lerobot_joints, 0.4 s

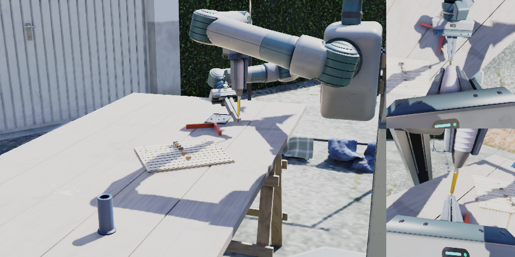R joints 58 47 -67 91 129 -90 88, 482 -171 68, -56 66 -50, 76 65 1, 2. L joints 103 -3 -90 95 -77 88 60, 472 -159 205, 0 0 -100, -62 -78 0, 35. Torso joints 619. Base. Camera -41 1696 618, 34 -89 -29, -94 -35 -2
{"right_j1.pos": 58.0, "right_j2.pos": 46.8, "right_j3.pos": -66.9, "right_j4.pos": 90.8, "right_j5.pos": 128.6, "right_j6.pos": -89.8, "right_j7.pos": 88.5, "right_grip.pos": 1, "left_j1.pos": 103.4, "left_j2.pos": -3.5, "left_j3.pos": -90.4, "left_j4.pos": 95.1, "left_j5.pos": -77.0, "left_j6.pos": 87.6, "left_j7.pos": 59.8, "left_grip.pos": 27, "t1.pos": 619.0, "forward.pos": 0.0, "left.pos": 0.0, "turn_left.pos": 0.0}

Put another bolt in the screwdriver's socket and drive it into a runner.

{"right_j1.pos": 58.0, "right_j2.pos": 46.8, "right_j3.pos": -66.8, "right_j4.pos": 90.7, "right_j5.pos": 128.7, "right_j6.pos": -90.0, "right_j7.pos": 88.4, "right_grip.pos": 0, "left_j1.pos": 102.8, "left_j2.pos": -3.6, "left_j3.pos": -90.9, "left_j4.pos": 95.2, "left_j5.pos": -77.5, "left_j6.pos": 87.2, "left_j7.pos": 59.8, "left_grip.pos": 0, "t1.pos": 619.2, "forward.pos": 0.0, "left.pos": 0.0, "turn_left.pos": 0.0}
